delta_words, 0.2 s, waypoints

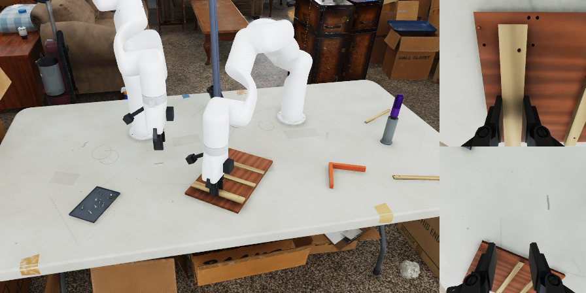R -204 695 1062, 0 100 0, -1 0 100, 41. L -11 813 960, 0 100 0, 46 0 89, 23. Camera 861, 0 56 83, 100 0 0

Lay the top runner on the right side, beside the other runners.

R right 0 L right 1 down 3 away 4 close 23
